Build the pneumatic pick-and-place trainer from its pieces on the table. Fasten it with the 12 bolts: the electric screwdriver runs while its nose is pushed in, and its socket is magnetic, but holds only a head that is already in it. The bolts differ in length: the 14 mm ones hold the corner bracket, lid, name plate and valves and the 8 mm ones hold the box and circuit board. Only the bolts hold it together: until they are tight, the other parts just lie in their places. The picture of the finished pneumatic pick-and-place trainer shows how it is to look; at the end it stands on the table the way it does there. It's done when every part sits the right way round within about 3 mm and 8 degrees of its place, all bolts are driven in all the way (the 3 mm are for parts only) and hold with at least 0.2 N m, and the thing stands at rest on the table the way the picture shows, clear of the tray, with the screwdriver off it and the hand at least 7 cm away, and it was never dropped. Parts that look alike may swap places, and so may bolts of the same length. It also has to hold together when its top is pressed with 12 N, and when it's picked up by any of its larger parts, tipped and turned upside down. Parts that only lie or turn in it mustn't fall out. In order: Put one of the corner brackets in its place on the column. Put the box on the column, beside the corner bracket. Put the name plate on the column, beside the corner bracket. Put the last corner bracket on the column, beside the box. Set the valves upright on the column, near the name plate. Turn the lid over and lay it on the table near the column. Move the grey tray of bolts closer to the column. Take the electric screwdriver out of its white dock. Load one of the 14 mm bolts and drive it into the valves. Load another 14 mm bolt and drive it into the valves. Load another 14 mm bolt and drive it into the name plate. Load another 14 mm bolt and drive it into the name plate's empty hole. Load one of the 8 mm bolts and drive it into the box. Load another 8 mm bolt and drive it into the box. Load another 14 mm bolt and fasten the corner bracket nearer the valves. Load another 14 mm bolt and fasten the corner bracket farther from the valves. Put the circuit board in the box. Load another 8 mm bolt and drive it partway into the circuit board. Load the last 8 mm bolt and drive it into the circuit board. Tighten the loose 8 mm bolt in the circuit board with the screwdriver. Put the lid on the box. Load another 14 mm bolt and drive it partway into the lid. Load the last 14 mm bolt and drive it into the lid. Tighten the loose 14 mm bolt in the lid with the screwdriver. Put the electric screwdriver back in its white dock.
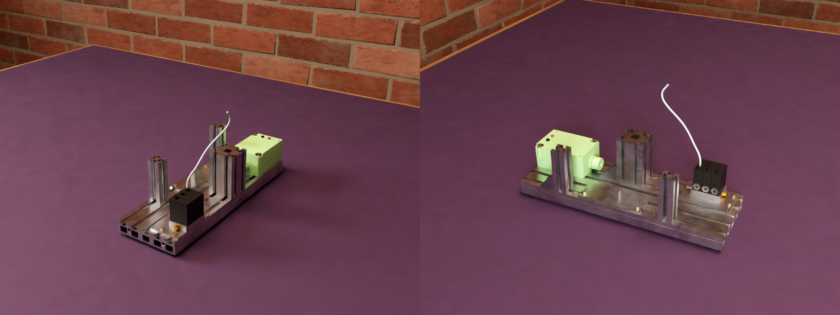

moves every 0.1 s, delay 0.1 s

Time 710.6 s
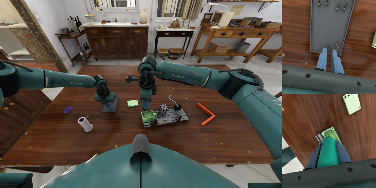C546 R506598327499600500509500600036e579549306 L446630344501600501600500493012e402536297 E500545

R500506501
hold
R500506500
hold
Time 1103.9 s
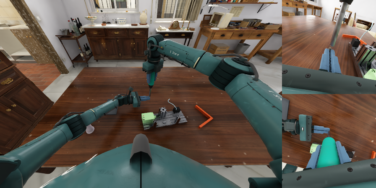C546 R516589363499600501580501560036e569540309 L516627364596515525525500403002e432588289 E500545

R499502501
hold
hold
R501499500
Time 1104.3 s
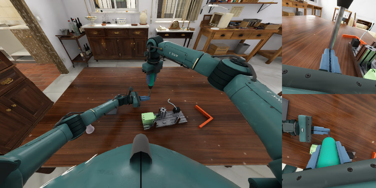C546 R516590364499600501580501560036e568540309 L516627364596515525525500403002e432588289 E500545

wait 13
R500499500
R500500500
R499501500
R499501499500498500500
R500500499500494500500
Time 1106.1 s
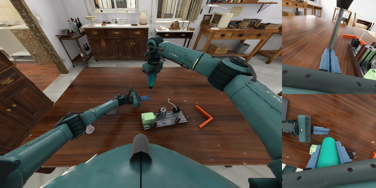C546 R516591364499600501580501560036e568541309 L516627364596515525525500403002e431588289 E500545

R500499500500491500500
R500499500499490500500
R500499500500489500500
R500499499500488500500
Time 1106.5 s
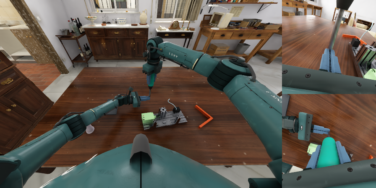C546 R516591364499600500572501570036e568541309 L516627364596515525525500403001e431588289 E500545

R501498500500488500500
R500498500500489500500
R500498500500489500500
R500499500500489500500
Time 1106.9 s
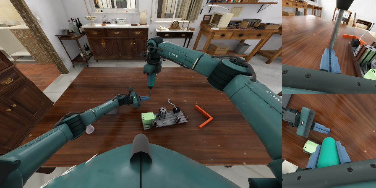C546 R516591364499600500559500581036e568541309 L516627364596515525525500403001e432588289 E500545

R500499500500489500500
R500499500500488500500
R500499499500488500500
R500498499500489500500
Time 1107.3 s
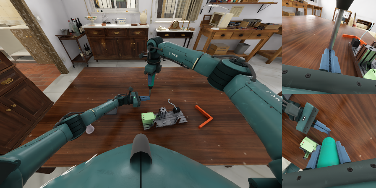C546 R516591364499600500544500590036e568540309 L516627364596515525525500403002e432588289 E500545

R500498500500489500500
R500498500499488500500
R500499500499488500500
R500499500500489500500
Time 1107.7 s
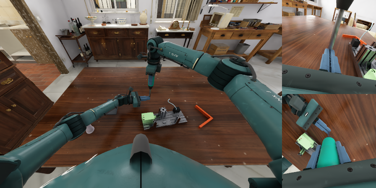C546 R516591364499600500531501595036e568540309 L516627364596515525525500403001e431588289 E500545

R500499500500489500500
R501499500500489500500
R501498499500488500500
R500498499500488500500
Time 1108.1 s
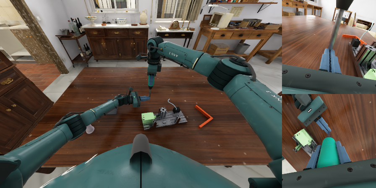C546 R516591364499600499515501599036e568540309 L516627364596515525525500403002e432588289 E500545

R500498500500489499500
R500499500499489499500
R500499500499489500500
R501499499500489500500
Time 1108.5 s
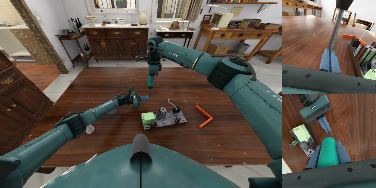C546 R516591364499600499496501600036e568540309 L516627364596515525525500403001e432588289 E500545

R500498499500489500500
R500499500500489500500
R500499500499492499500
R500499500499496499500
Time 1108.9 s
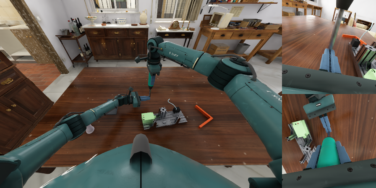C546 R516591364499600499480501598036e567540309 L516627364596515525525500403002e432588289 E500545

hold
R501499499500500500500
R501500499
hold
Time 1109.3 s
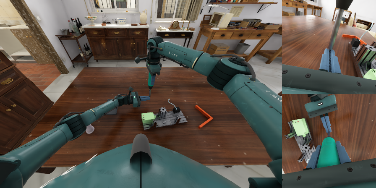C546 R516591364499600499478501598036e568540309 L516627364596515525525500403002e432588289 E500545

hold
hold
hold
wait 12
L499500500500500500514
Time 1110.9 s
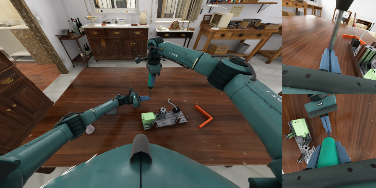C546 R516591364499600499478501598036e568540309 L516627364596515525525500403002e432588289 E500545

L499500500500500500512
hold
hold
hold
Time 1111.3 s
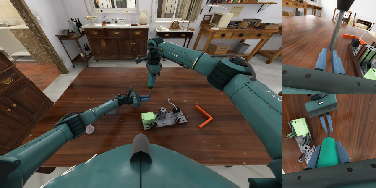C546 R517591364500600499478501598036e568540309 L516627364596515525525500403014e431588289 E500545

L499500499
L496499498
R500498500 L490498497
R499497500 L484497495500500500505
R500496497 L476494494499499502500
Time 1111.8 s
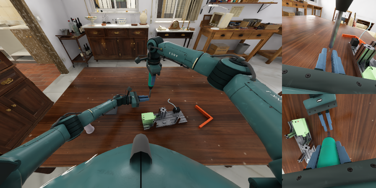C546 R516591364500600499478501598036e567540309 L512626363596515525525500403019e427589288 E500545

R500494493500502500500 L469490492497497505508
R502490483500505500500 L462485491495495508500
R502485471500509500500 L458480489494494511508
R503481459500512500500 L456477488493494512500e445453496
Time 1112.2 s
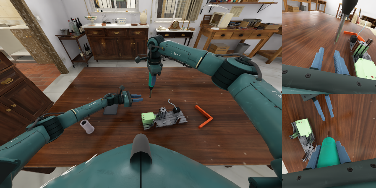C546 R517587357500600499485501599036e574539308 L497621359591528530532497405035e406581284 E500545

R504478450499514500500 L454476487492493513508
R505482451499514500500 L453477487492493513500
R504492459499512500500 L453476488492493514508
R503505472499509499500e513508495 L452476489492492514500
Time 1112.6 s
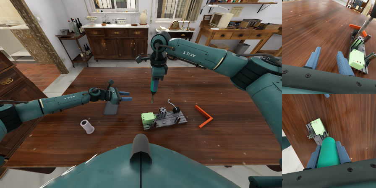C546 R519581339499600499504501600036e585538305 L477611354581548535543494410050e387557282 E500545

R502516485500505499500 L453476489492492514507
R501520493500502500500 L452477489491493514500
R500519498 L453477489491493514500
R499513500 L453476488491493514500e487465476
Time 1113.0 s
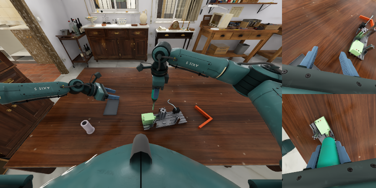C546 R519590334500600499509501600036e587543303 L457602349565566537554493416057e379534275 E500545

R500507500e500504500 L453475488492493514500e485481472
R500502500 L451475488492493515500
R500499500 L451474489492493515506e488494474
L454478488492493514500
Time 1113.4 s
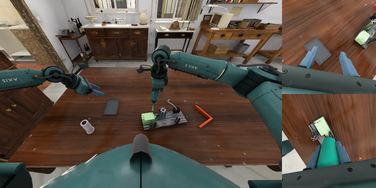C546 R519591335500600499509501600036e587544303 L440592345550579535563495423057e374528266 E500545

L458479490492493513500
L467482493494495510497
L478489495496497507500
L487494498497499505500
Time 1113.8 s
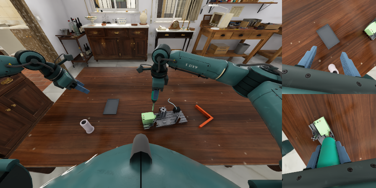C546 R519590334500600499509501600036e587543303 L424583340533589531570499429060e371526257 E500545

hold
L499499500
L500500500500500500500
hold
hold
